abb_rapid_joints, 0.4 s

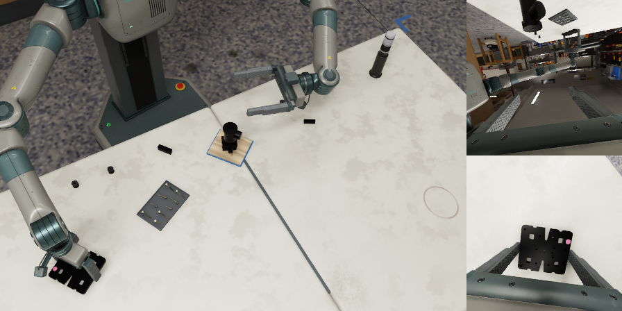R joints 89 52 -99 50 -84 82 -120, 696 -604 776, 0 0 -100, -88 -47 0, 124. L joints 91 35 -104 75 14 73 -106, 630 36 1037, -34 -94 9, 94 -34 0, 128. Torso joints 580. Base. Camera 1322 -527 2128, -42 32 -85, 59 81 1
T_ROB_R: MoveAbsJ [88.6,52.1,-98.8,50.1,-84.2,81.6,-120.1], vmax, fine, tool0;
T_ROB_R: g_MoveTo 123.6;
T_ROB_L: MoveAbsJ [90.7,35.1,-104.0,74.8,13.7,72.6,-105.6], vmax, fine, tool0;
T_ROB_L: g_MoveTo 128.0;
Set_torso [580.0];
Set_base [0.0,0.0,0.0];

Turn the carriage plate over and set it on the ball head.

T_ROB_R: MoveAbsJ [91.5,53.8,-98.3,54.1,-84.3,84.1,-118.6], vmax, fine, tool0;
T_ROB_R: g_MoveTo 110.0;
T_ROB_L: MoveAbsJ [88.7,34.3,-103.6,77.2,13.1,69.3,-107.5], vmax, fine, tool0;
